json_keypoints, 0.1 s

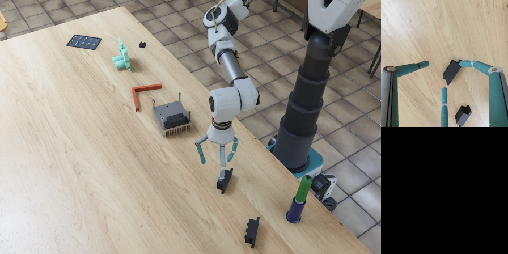R 550 128 78, 0 0 -100, -57 82 0, 86, tips 0 -50 199, 43 24 199, -43 25 199. Base. Camera 1092 786 1141, -38 -58 -72, -84 54 1
{"arm": {"points": [550.4, 128.0, 198.2, 580.5, 84.5, 78.1, 520.2, 172.1, 78.3], "thumb": [0.0, -49.9, 199.3], "index": [42.8, 24.4, 199.0], "middle": [-42.7, 24.8, 199.1]}, "base": [0.0, 0.0, 0.000]}

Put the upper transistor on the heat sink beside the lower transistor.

{"arm": {"points": [553.6, 127.0, 169.2, 583.9, 83.4, 49.1, 523.4, 171.1, 49.3], "thumb": [0.0, -50.1, 199.3], "index": [43.2, 24.6, 199.0], "middle": [-42.9, 25.0, 199.1]}, "base": [0.0, 0.1, 0.000]}
